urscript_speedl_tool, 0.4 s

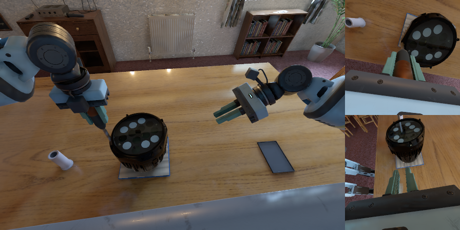R 150 359 304, -80 59 -10, -13 0 99, 16. L -219 331 273, 0 100 1, 99 0 12, 30. Base. Camera 629, 0 75 66, 100 0 0

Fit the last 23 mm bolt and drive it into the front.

speedl(in_tool([0.000, 0.000, 0.000, 0.00, 0.00, 0.00]), a=5) # right
rq_move(218) # right
speedl(in_tool([0.000, -0.002, 0.002, 0.00, 0.00, 0.00]), a=5) # left
rq_move(253) # left
set_base([0.000, 0.000, 0.000])
